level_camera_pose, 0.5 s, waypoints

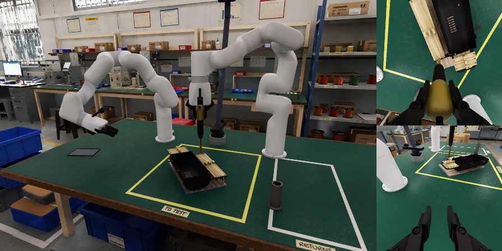R -415 395 1157, 90 42 -7, -8 0 -100, 30. L 51 278 1046, 1 100 -1, -100 1 4, 34. Camera 530, -1 30 95, 100 2 0
R396599539590542493492500400030 L513569511501600499400501504034

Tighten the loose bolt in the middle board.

L512571511501600499400501504000
